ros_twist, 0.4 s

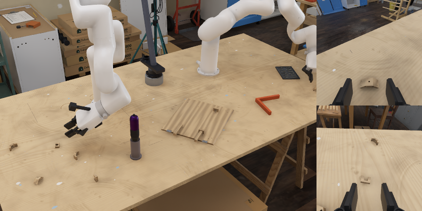R 283 -576 83, -35 -78 -52, -94 29 19, 38. L 510 698 54, 67 -56 -48, -64 -77 0, 54. Camera 1516 -924 983, -71 45 -54, 53 85 0

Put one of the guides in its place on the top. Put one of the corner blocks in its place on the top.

right_twist: {linear: {x: -0.018, y: -0.055, z: -0.060}, angular: {x: -0.25, y: -0.31, z: -0.24}}
right_gripper: {position: 0.038}
left_twist: {linear: {x: 0.000, y: 0.000, z: 0.000}, angular: {x: 0.00, y: 0.00, z: 0.00}}
left_gripper: {position: 0.054}
